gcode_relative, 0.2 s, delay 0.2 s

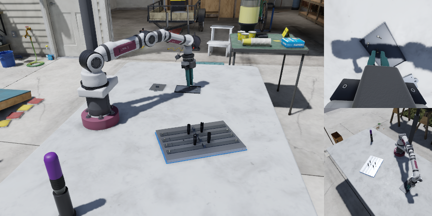R 371 437 792, 9 -8 -99, -63 -78 0, 14. Camera 501 -946 1355, -19 87 -46, 98 20 -3

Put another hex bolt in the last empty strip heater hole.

G91 G1 X-0.9 Y0.2 Z-4.2 A0.0 B0.0 C3.8 S12.0
